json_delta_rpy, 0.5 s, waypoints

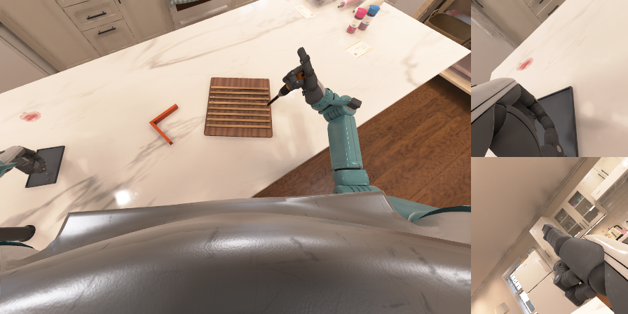R 462 -144 239, -29 94 16, 89 21 41, 0, tips 65 95 79, 22 38 60, 5 35 57. L 357 642 33, 0 0 -100, -82 -57 0, 0, tips 18 -39 106, 19 -52 107, 6 -45 63. Base. Head -4 68. Camera 136 -4 549, 37 -3 -93, -7 -100 0

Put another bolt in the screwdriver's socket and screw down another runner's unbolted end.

{"right": {"position": {"x": -0.2, "y": 0.0, "z": 0.4}, "rotation": {"roll": -0.8, "pitch": -0.1, "yaw": 0.0}, "thumb": {"thumb_x": -1.6, "thumb_y": 1.0, "thumb_z": -0.4}, "index": {"index_x": -0.4, "index_y": 2.4, "index_z": 0.1}, "middle": {"middle_x": 0.2, "middle_y": 4.1, "middle_z": -0.7}}, "left": {"position": {"x": -9.9, "y": -43.9, "z": -4.0}, "rotation": {"roll": 0.1, "pitch": 0.3, "yaw": 13.4}, "thumb": {"thumb_x": 0.8, "thumb_y": -3.3, "thumb_z": -1.5}, "index": {"index_x": 1.2, "index_y": 4.3, "index_z": -2.6}, "middle": {"middle_x": 0.0, "middle_y": -0.1, "middle_z": 0.0}}, "base": {"forward": -0.1, "left": 0.3, "turn_left": 0.0}}
